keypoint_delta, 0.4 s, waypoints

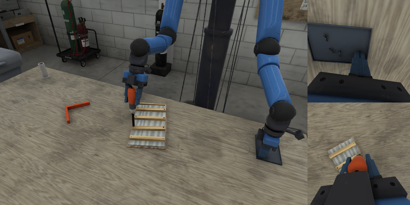R -90 488 701, -17 93 -33, -92 -3 38, 39. L 458 650 551, 1 100 0, -45 0 -89, 2. Base. Camera 665, 0 58 82, 100 -1 0

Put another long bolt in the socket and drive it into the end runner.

R500505499466499516535502488 L500502499501500505497500497 B500500500
